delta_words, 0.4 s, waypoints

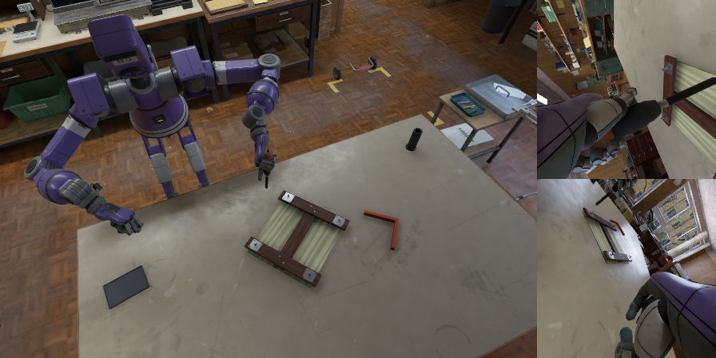R -521 945 509, 11 93 -36, 99 -15 -7, 5, tips 17 33 106, 18 62 107, 7 44 75, -10 40 66. L -4 868 705, 78 42 -47, 54 -7 84, 0, tips 65 -96 79, 21 -30 71, 5 -26 63, -11 -25 56. Base. Camera 1119, -4 79 61, 100 5 0

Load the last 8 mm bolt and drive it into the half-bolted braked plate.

R left 5 down 1 tipaway 8 cw 16 tipleft 1 open 1t500500500i500500500m500500500r500500499 L right 50 down 24 away 42 tipnear 1 ccw 7 tipright 4t499499501i500500498m500497497r500497496 B500500500
